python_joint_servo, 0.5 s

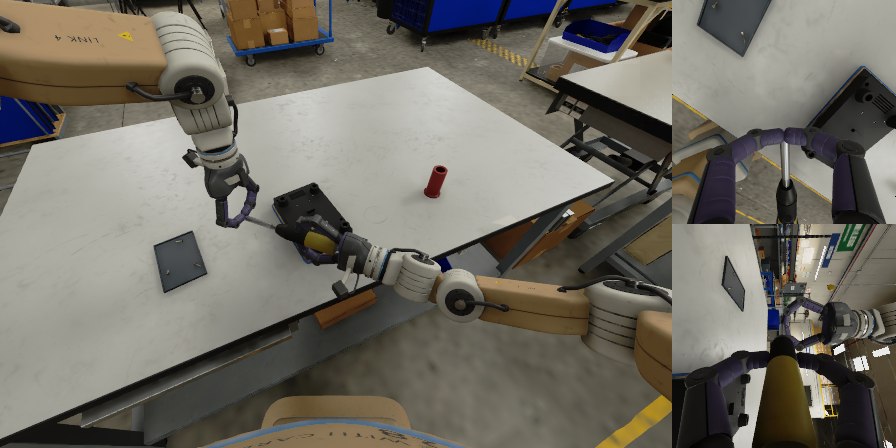R joints 48 24 -91 92 17 6 53, 423 79 155, 39 92 2, 5 -4 100, 23, tips 0 -21 130, 0 18 131. L joints 111 11 -122 75 -68 26 -49, 467 188 149, -1 0 -100, 93 -37 -1, 0, tips 0 7 129, 0 -7 130. Torso joints 467. Base. Head 0 50. Camera 102 0 572, 64 0 -77, 0 -100 0
right.servo_j([0.832, 0.423, -1.583, 1.609, 0.301, 0.101, 0.924])
right.gripper.move(0.023)
right.move_thumb(0.000, -0.021, 0.130)
right.move_index(0.000, 0.018, 0.131)
left.servo_j([1.945, 0.192, -2.122, 1.312, -1.191, 0.454, -0.847])
left.gripper.move(0.000)
left.move_thumb(0.000, 0.007, 0.129)
left.move_index(0.000, -0.007, 0.130)
torso.move(0.467)
base.move(0.000, 0.000, 0.000)
head.move(0.001, 0.873)

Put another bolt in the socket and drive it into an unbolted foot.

right.servo_j([0.834, 0.421, -1.583, 1.608, 0.300, 0.099, 0.925])
right.gripper.move(0.008)
right.move_thumb(0.000, -0.002, 0.116)
right.move_index(0.000, -0.011, 0.112)
left.servo_j([1.945, 0.191, -2.122, 1.312, -1.191, 0.454, -0.846])
left.gripper.move(0.007)
left.move_thumb(0.000, 0.012, 0.129)
left.move_index(0.000, -0.012, 0.130)
